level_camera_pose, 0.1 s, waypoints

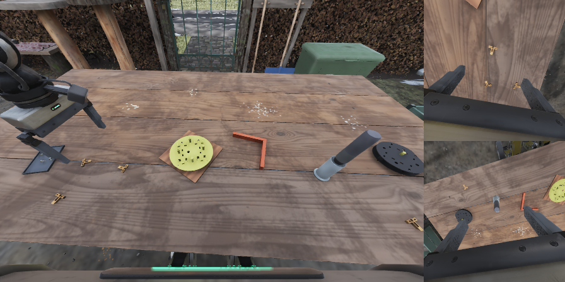R 353 -13 131, 0 100 1, -100 0 9, 110. L -333 278 237, 0 100 -1, -24 -1 -97, 110. Base. Head 0 50. Camera 440, 0 77 64, 100 0 0
R588497283500600501400500509110 L417570309500600499476499403110 B500500500 E500500

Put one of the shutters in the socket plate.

R588497283501600501400501508110 L417571309500600499477499403098 E499495
